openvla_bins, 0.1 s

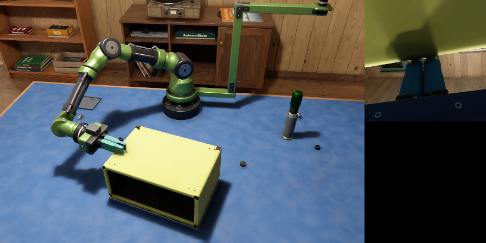R -190 81 967, 92 30 -23, 37 -56 74, 6. Camera 814, -1 -79 -61

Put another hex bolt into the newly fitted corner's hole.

129 123 127 127 123 131 1
